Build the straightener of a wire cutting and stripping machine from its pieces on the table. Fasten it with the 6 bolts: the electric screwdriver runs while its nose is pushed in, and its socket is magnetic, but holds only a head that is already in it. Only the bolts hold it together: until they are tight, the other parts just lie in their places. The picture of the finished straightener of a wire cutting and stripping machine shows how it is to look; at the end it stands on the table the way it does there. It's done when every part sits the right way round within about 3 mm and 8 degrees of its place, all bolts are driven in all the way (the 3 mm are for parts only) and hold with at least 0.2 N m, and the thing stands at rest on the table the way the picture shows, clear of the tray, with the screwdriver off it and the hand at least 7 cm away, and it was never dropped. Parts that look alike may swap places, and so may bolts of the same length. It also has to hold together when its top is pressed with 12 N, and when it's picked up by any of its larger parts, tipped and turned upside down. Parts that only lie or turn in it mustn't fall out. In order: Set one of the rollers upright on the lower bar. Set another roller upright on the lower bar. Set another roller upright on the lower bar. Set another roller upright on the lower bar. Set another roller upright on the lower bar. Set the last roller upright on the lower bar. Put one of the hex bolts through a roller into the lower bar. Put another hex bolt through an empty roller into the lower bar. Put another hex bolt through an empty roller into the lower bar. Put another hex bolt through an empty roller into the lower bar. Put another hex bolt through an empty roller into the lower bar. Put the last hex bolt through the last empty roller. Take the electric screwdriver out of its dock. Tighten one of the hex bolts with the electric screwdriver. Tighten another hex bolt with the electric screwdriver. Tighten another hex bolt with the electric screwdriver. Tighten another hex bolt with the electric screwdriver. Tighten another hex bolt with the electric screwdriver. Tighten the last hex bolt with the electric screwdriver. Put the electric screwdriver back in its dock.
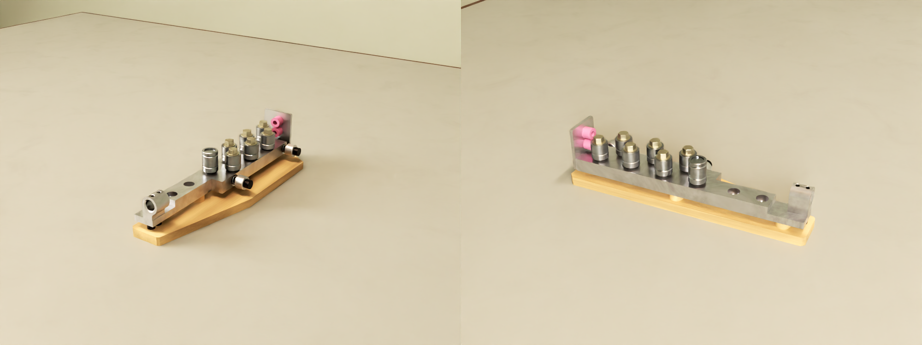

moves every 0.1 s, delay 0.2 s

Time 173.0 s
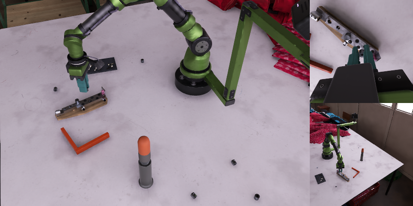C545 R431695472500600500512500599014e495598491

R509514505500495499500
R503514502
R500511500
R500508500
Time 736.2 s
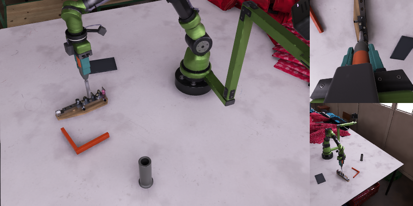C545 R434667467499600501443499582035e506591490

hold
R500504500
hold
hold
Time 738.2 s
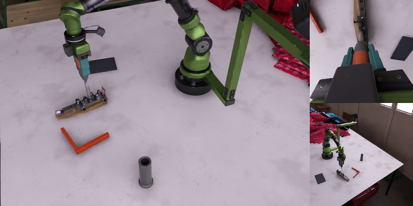C545 R433668467501600500443500582035e505592490

hold
hold
hold
hold
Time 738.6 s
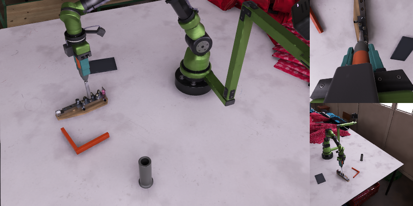C545 R433668467500600500443500582035e505592490

R500504499
hold
hold
R501504500
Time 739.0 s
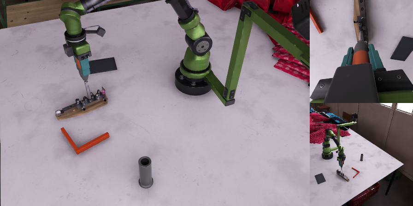C545 R433668467500600500443500582035e505592490

hold
hold
R500504499
hold
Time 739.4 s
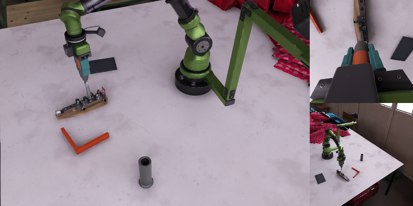C545 R433669467500600500443500582035e505592490

hold
R501504500
hold
hold
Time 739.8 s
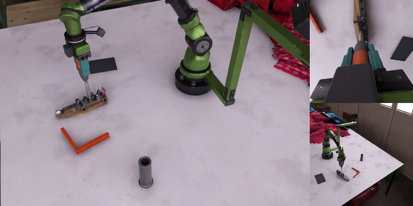C545 R433669467501600500443500582035e505592490

hold
hold
hold
hold
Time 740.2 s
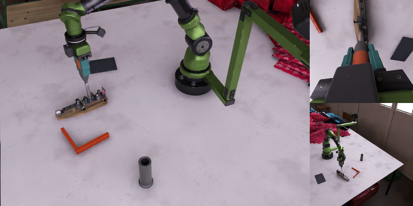C545 R433669467500600500443500582035e505592490

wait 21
R500504500500499500500
R500500500500497500500
R500480500
R500461500
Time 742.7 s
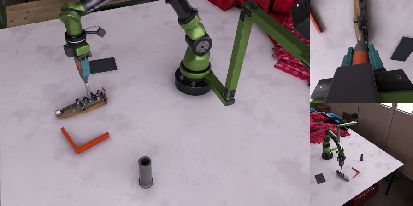C545 R433669467500600500442500581035e505592490

R500467502
R501489505500501500500
R502507509
R502514510500501499500
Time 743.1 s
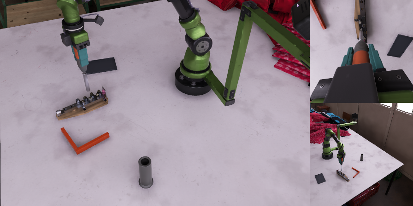C545 R433658467500600500441500580035e507591491

R502512509500502499500
R501507506
R500503503
hold
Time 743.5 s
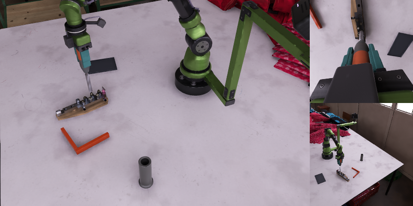C545 R434663471501600500443501582035e507590492

hold
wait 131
R500499500501500500500
R498501498502500498500
R496503496503500497500
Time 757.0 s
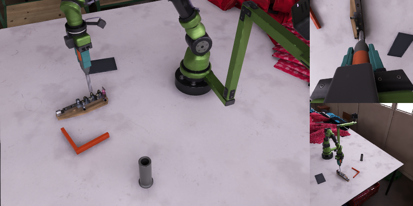C545 R434663472501600500443500582035e507590492

R497503497
R499502499
R500502500
R500502500
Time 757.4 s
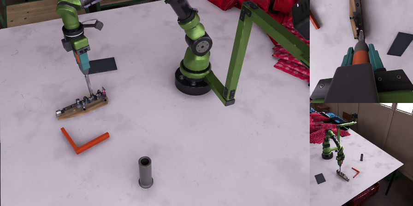C545 R433665471504600503443500582035e504592491

R500502499
R500502500
R500502500
R500503500
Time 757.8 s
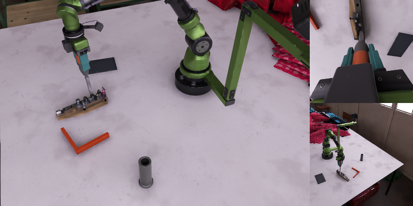C545 R433666471504600503443499582035e504592491

hold
R501504500
hold
R500504500
R500504500
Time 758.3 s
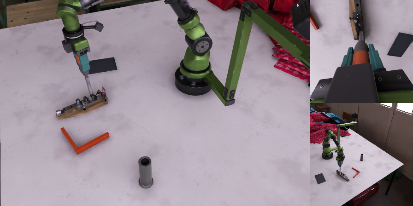C545 R433666471504600504443499582035e504592491

R501505499
hold
hold
hold
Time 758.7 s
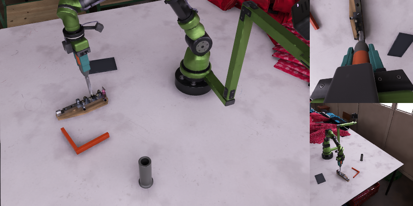C545 R433667470504600503443500582035e504593491

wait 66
R500502501
R500500501
R500499501
hold
